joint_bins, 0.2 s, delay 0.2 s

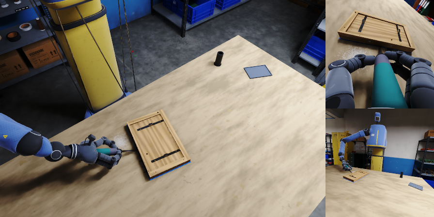R joints 39 59 -85 91 -13 20 116, 655 -243 50, 28 79 -54, 96 -21 19, 17, tips 0 -20 157, 15 20 159, -15 19 158. Torso joints 945. Base. Camera 1115 -348 954, -47 37 -80, 61 79 1

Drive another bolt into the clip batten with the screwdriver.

128 128 128 127 128 128 128 4 128 128 128 128 128 128 128 128 128 128 128 128 128
